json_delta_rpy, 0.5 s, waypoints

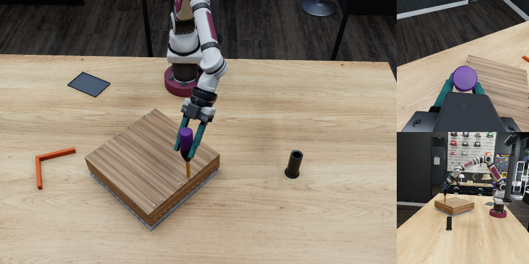R 547 43 235, 53 -31 -79, -50 -87 0, 36. Camera 1241 123 1080, -67 -4 -74, -5 100 -1

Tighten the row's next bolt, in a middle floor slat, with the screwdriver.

{"arm": {"position": {"x": -0.3, "y": 0.1, "z": 0.9}, "rotation": {"roll": 0.0, "pitch": 0.1, "yaw": 0.0}, "grip": 0.01}}
